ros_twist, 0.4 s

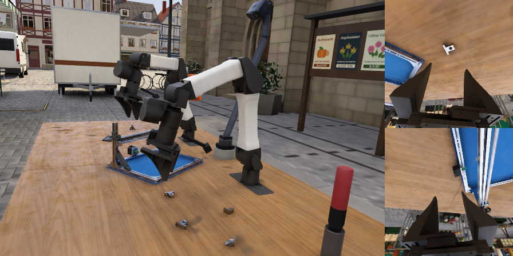R 403 -134 179, 27 10 -96, -42 90 -3, 56. L 382 320 80, 24 -13 -96, 52 85 2, 75. Camera 655 1112 408, -39 -90 -21, -92 39 5

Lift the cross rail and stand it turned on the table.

right_twist: {linear: {x: -0.007, y: 0.043, z: -0.012}, angular: {x: 0.01, y: 0.02, z: 0.06}}
right_gripper: {position: 0.056}
left_twist: {linear: {x: 0.000, y: 0.000, z: 0.000}, angular: {x: 0.00, y: 0.00, z: 0.00}}
left_gripper: {position: 0.075}
